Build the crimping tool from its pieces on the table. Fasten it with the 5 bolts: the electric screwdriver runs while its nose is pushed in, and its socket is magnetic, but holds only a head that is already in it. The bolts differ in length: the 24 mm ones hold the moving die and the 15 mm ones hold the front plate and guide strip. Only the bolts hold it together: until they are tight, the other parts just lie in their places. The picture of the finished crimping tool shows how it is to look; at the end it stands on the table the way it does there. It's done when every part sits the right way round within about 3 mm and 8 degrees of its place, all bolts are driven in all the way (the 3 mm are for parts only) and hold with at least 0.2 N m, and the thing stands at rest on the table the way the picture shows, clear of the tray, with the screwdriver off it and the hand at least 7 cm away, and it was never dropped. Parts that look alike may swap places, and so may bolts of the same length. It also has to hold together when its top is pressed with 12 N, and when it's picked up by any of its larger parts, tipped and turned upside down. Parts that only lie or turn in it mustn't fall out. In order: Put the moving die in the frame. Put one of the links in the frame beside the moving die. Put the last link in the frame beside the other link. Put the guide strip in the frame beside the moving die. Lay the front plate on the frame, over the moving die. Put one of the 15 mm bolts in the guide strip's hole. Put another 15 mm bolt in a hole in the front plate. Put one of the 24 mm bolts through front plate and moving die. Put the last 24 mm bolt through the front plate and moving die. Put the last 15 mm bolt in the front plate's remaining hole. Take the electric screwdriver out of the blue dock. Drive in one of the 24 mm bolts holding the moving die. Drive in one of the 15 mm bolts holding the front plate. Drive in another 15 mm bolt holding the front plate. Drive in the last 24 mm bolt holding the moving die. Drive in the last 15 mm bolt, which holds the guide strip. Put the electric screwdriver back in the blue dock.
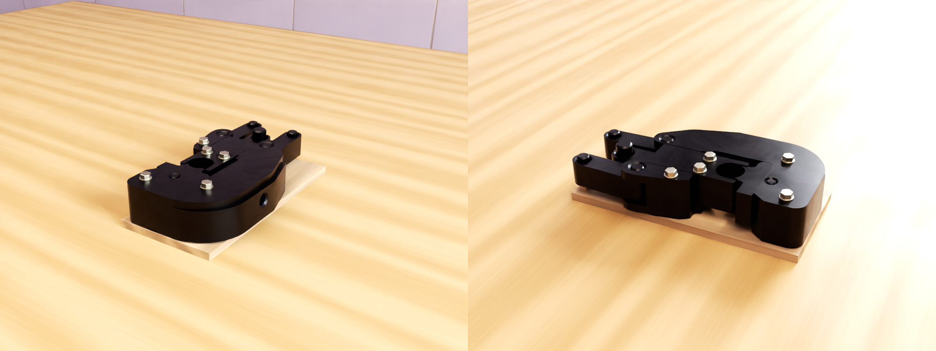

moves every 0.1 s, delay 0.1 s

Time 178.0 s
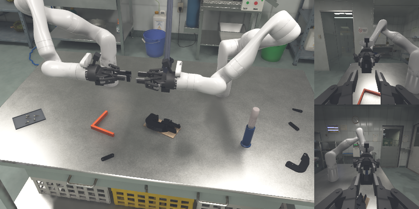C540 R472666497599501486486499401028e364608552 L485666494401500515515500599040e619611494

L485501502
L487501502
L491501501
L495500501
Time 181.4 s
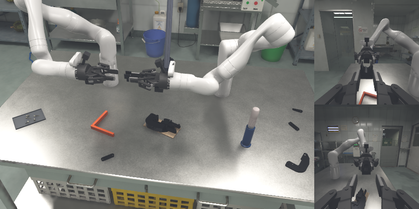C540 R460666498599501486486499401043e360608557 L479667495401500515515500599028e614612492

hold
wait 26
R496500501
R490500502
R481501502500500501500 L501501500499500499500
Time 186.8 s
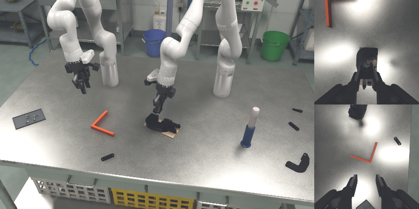C540 R423691505507600498487499401043e416573574 L509718504490599503547502588028e560582538

R495505501501500509500 L507523504498503489500
R498503501501500505500 L505519502499502493500
L502513502
L501507500500500499500
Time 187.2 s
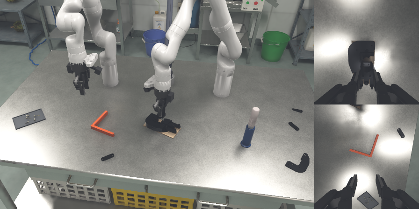C540 R421692505499600499487499401043e418573572 L511725504501600501549499587028e552586537

hold
R500500500
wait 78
L499501500
L499504500
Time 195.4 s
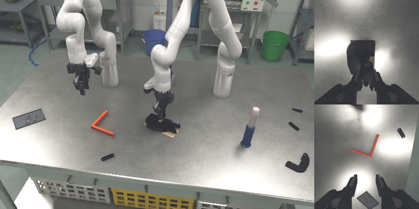C540 R421693505499600499487499401043e418573572 L511726504501600502549498587028e551587537

L499508499
L500508499
L500507500
L499504501
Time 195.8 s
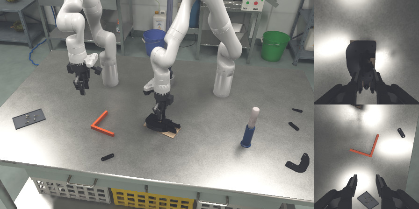C540 R421693505499600499487499401043e418573572 L511729504501600502549498587028e549588535

L498503502
L497501502
L497502501
L498503501
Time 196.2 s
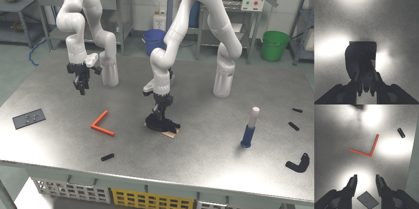C540 R421692505499600499487499401043e418573572 L510730505501600502549498587028e548589535

L499504500
hold
hold
hold
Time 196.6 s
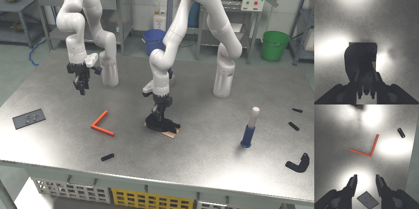C540 R421693505499600499487499401043e418573572 L509731505501600502549498587028e548590535

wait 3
L500501500
L500503500
L500505500
L501505500
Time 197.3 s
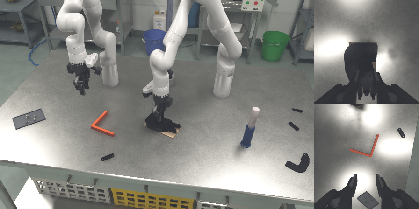C540 R421693505499600499487499401043e418573572 L509732505501600502549498587028e547590534

L501505500
L501505500
L501505500
L501503499
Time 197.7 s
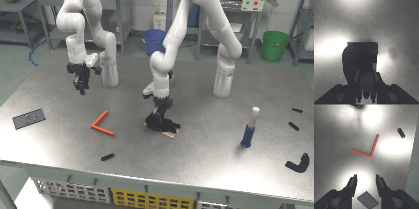C540 R421692505499600499487499401043e418573572 L510734505501600502549498587028e546591533

hold
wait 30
L500502499500500500515
L500502499500500500505
hold
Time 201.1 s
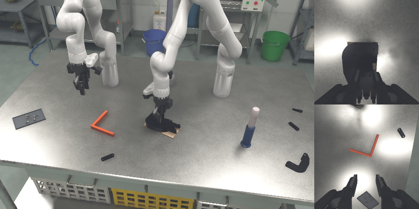C540 R421693505499600499487499401043e418573572 L510735505501600502549498587040e546591533

L500500500
hold
L501499501e498500504
L501496501
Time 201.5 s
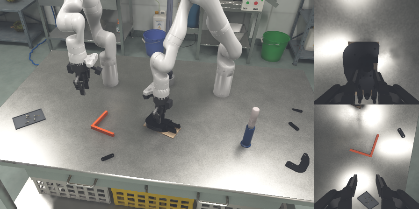C540 R421692505499600499487499401043e418573572 L510735504501600501549499587033e546591534

L500490501
L500484499
L506481498
L514478496
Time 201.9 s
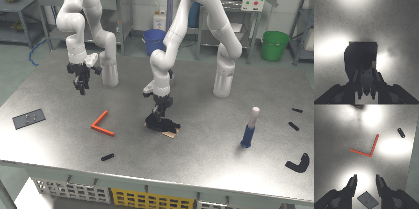C540 R421693505499600499487499401043e418573572 L510730505501600501549498587033e549588536

R502502497500498500500 L524478493
R505505492500497500500 L532478490
R509511483500494500500 L541480488
R513517475500491500503 L545480487
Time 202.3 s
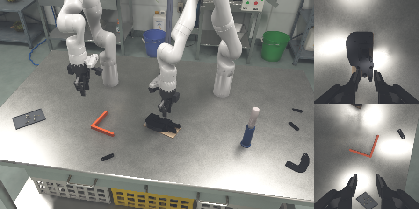C540 R423694503499600499490499401043e416574568 L521721502501600501549498587033e561582538

R517522468500488500500 L547480486
R519524463499487500500 L547480486
R521526460499486500500 L547480486
R522527459500485500500 L548480486
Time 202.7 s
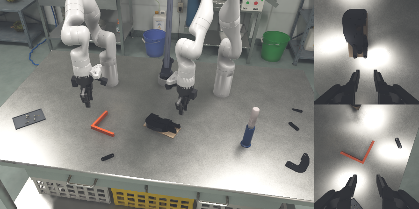C540 R429703489499600499507499400046e413581550 L540712496500600501549499587033e575576542

R522526459500485501500 L548480486
R521526459499486501500 L547481486e519494511
R521526459499486500500 L547481485
R521526459499485500500 L547480485
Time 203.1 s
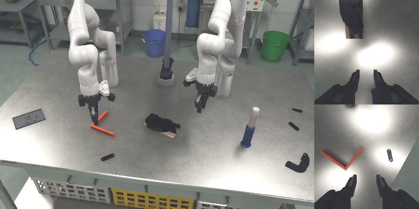C540 R438714472499600499528500404046e415593531 L560704491500600502550499587033e584573547

R520527461499486500500 L547479485
R518527465499487500500 L547480487
R513526472500490500500 L544482487
R511522479499493500500 L538485489
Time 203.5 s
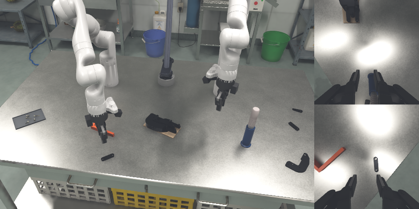C540 R446725457499600499546500411046e418607516 L580695485500600501549499587033e591572550

R506517487499496500500 L528490492
R502512494499498500500 L520493495
R500506498 L510496497
hold
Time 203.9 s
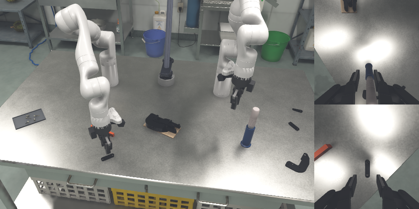C540 R449732452499600499551499414046e420612512 L591691483500600502549499587033e593572550

R500500500 L500500500500500499500
hold
hold
hold
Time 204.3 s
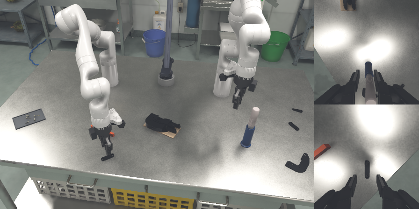C540 R449732452499600498551499414046e420612512 L591691482501600502549498587033e593572550

hold
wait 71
R501502500500500500484
R502506500
R502511501
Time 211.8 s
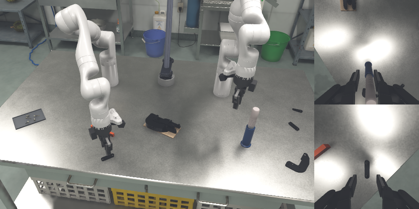C540 R449733452499600498551499414042e420612512 L591691482501600502549498587033e593572550

R503517501
R503519500500499500500
R503520501
R501515500
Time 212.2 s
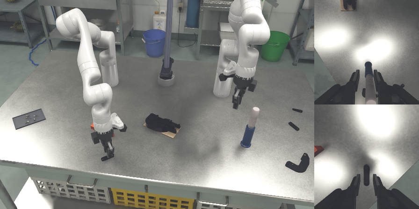C540 R450740452499600499552499414030e421616509 L591691482501600502549498587033e593572550

R501510500
R501506501
hold
hold
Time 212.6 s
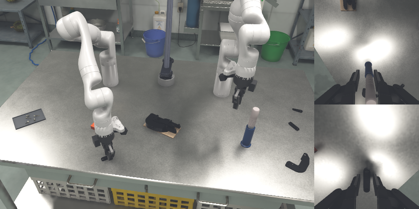C540 R450743452499600499552499414030e421617508 L591691482501600502549498587033e593572550

R500500500500500500470
hold
hold
hold
hold
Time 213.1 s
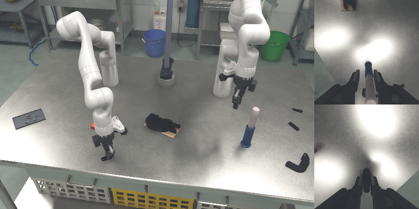C540 R450743452499600499552499414015e421617508 L591691482501600502549498587033e593572550

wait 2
R500497500
R500494499
R500488499
R500483499
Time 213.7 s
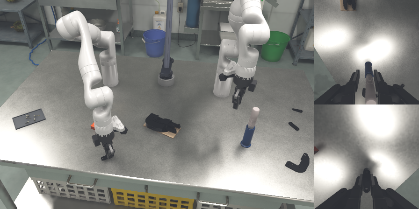C540 R450741452499600499552499414015e421616509 L591691482501600502549498587033e593572550

R500480500
R500480500
R499485501
R499490500
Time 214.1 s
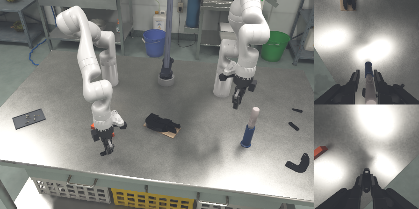C540 R450733452499600498552499414015e421612512 L591691482501600502549498587033e593572550

R500495500
hold
hold
R500500500
hold
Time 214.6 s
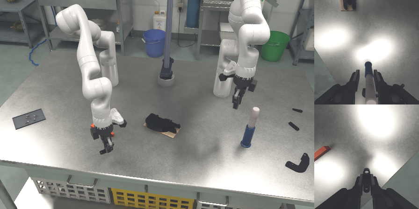C540 R450732452499600499552499414015e421612512 L591691482501600502549498587033e593572550

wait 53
L499500500
R501497501500501498500 L496499500501499502500
R502494504499502496500 L491497500501499504500
R503487507499503493500 L484494501501498508500
R506483510499504489500 L476491503502497512500
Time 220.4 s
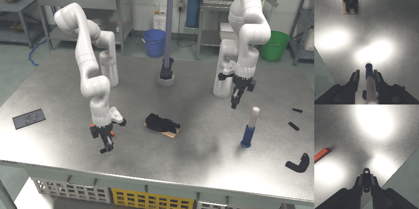C540 R451730454504600498549496413015e417609514 L587690483495600503548500588033e593572550

R508477512499506485500 L469488504503496515500
R509473515499507483500 L463487504504496518500
R509471517499508481500 L461486504504496520500
R510471517500508481500 L460486505504495520500
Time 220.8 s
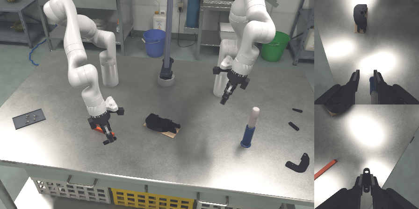C540 R455720460526596495539485409015e404603524 L573685484472596506542507590033e595572550

R509471517500507481500 L460487505505495520500
R510471517501506480500 L460488505505496520500
R509471517501507480500 L460488505506496521500
R509471518502506480500 L460488505506496521500
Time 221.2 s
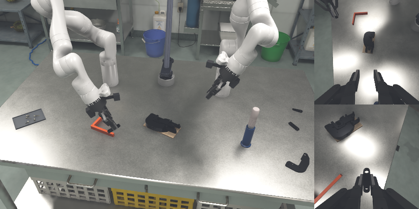C540 R459708467550586492524477406015e388601534 L556680486446584509534511593033e597573547

R510471518502506480500 L460488505506496520500e500504485
R509472517502506480500 L459488505506496520500
R509471518503505480500 L459489505507496520500
R509470517503505480500 L461490505507496520500
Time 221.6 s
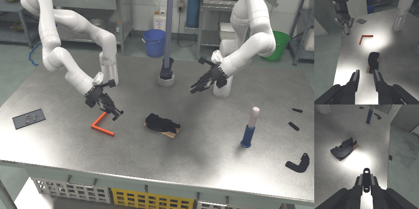C540 R464696474570571489510476404015e373604544 L539675487425565512525511596033e597574541

R510470518504505480500 L461491506507497520500
R510471518504504480500 L461491505507498520500
R509471518504503480500 L461492504507498520500
R509471517504503480500 L461491505508498521500
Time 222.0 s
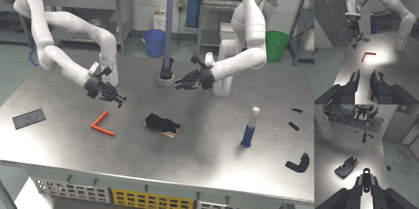C540 R468684482586550488497480402015e360612551 L522671489410541514519508598033e598579530

R509471517504503480500 L461492505508498520500
R508470517504503480500 L462493504508498519500
R508470518505502480500 L471495504506498515500
R508471518505501480500 L482498503504499510500
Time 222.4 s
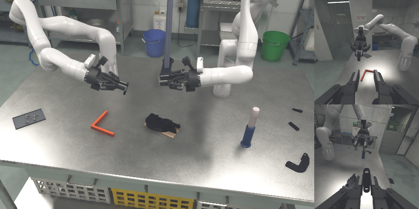C540 R472671489596526486489489401015e348625557 L508668490402516515516503599033e597586517

R508473516504501482500e480535506 L485498503503500508500
R506476513503501484500 L480498503503500508500
R505482510503500488500 L473498504503500508500
R503489507502500492500 L470498504503499507500
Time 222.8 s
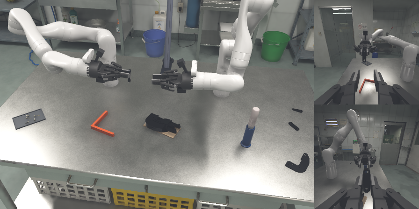C540 R475661495599505486486497401015e341637558 L499667491401504515515501599033e595592509

R502494504501500496500 L471499505
L476499504
L482499504
L488500502
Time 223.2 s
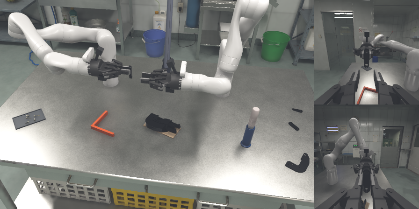C540 R476659496599502486486499401015e340640558 L489666493401500515515500599033e590594507

L493501501500500500500
hold
hold
hold
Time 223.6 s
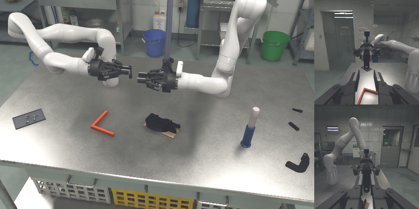C540 R476659496599502486486499401015e340640558 L487666493401500515515500599033e589594506

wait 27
L500500500500500500495
L498500500
L496500501
L491501502
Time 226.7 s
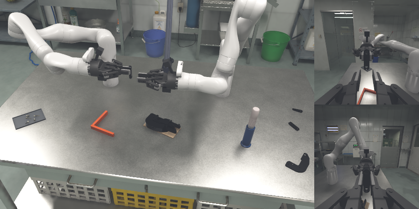C540 R476659496599502486486499401015e340640558 L487666493401500515515500599028e588594506

L488502502
L486502502
L487501501500500501500
L490500502
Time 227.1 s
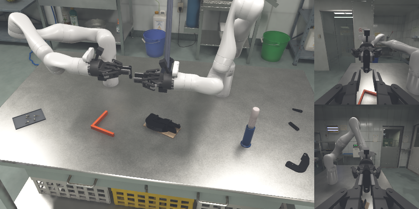C540 R476659496599502486486499401015e340640558 L482667494401500515515500599028e585596505

L494500500
L496499500
hold
hold
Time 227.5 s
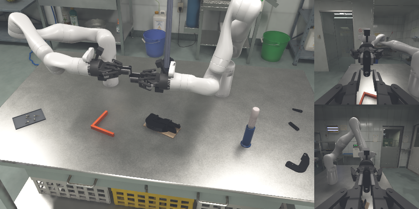C540 R476659496599502486486499401015e340640558 L479667494401499515515500599028e584596505

L501500500500500500472
hold
hold
L500500500
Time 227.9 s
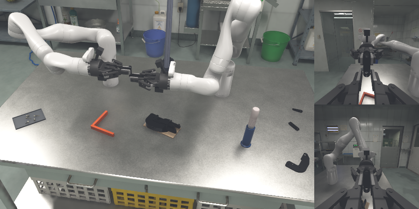C540 R476659496599502486486499401015e340640559 L479667494401499515515500599015e584596505

hold
R500500500
hold
hold
hold
hold
hold
R500500500500500500515
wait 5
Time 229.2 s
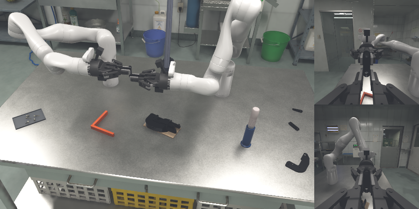C540 R476659496599502486486499401015e340640558 L479667494401499515515500599015e584596505

hold
hold
hold
R497500500
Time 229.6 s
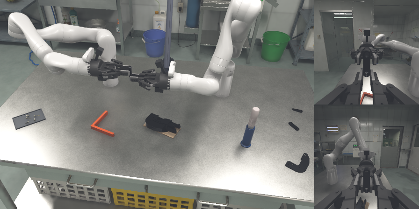C540 R476659496599502486486499401030e340640558 L479667494401499515515500599015e584596505

R494500501
R488500502
R484500503
R480500502
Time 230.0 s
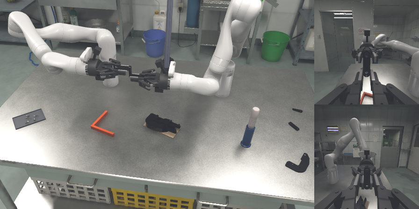C540 R471659497599502486486499401030e339639562 L479667494401499515515500599015e584596505

R481500502
R486500502
R491500502
hold
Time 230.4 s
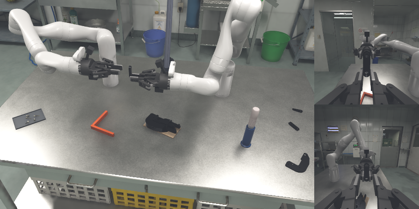C540 R465659497599502486486499401030e337639567 L479667494401499515515500599015e584596505

R498499500
hold
hold
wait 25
R496500500
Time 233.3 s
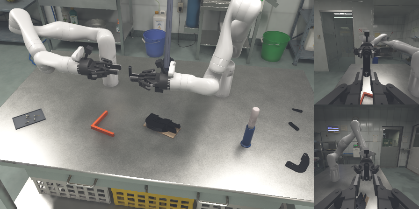C540 R465659497599502486486499401030e337638567 L479667494401499515515500599015e584596505

R490501501
R482502502500500501500 L501502500499500498500
R476502505500500503500 L503505500498500496500
R473505505501500507500 L507509499497500493500
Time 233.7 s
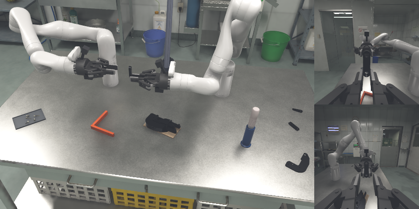C540 R458660498599503486486499401030e337637572 L480668494401502515515501599015e584595506

R474508504502500510500 L511514498496500490500
R479511504502499514500 L514519498495501486500
R484513503503499517500 L517523498494501483500
R488514503503499520500 L519524497493501481500
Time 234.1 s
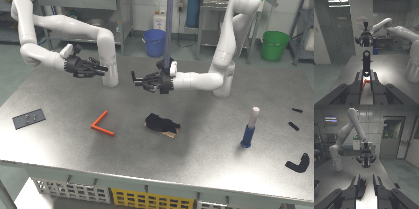C540 R448664500597522486486499401030e342623579 L485675494403521515517504599015e585590513

R489515503503499521500 L520525497493501481500
R488516502503500520500 L519525498493501481500
R488516503503500520500 L519526498493502481500
R488515502503500520500 L520525498493502481500
